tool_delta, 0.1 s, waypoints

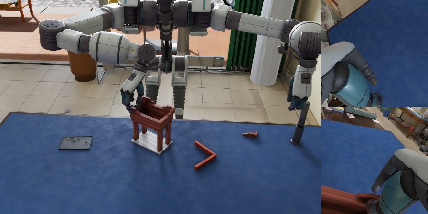R -120 834 1257, 5 99 -13, -73 -6 -68, 9, tips 22 37 153, 23 79 155, 9 54 86. L 526 719 1120, 1 92 40, 5 -40 92, 8, tips 22 -38 153, 23 -78 155, 9 -55 93. Base. Camera 1803, 0 55 83, 100 0 0

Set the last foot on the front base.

R501500491500500500499t500501500i500500499m500501504 L501500500500501500501t500500500i500500500m500500499 B500500500
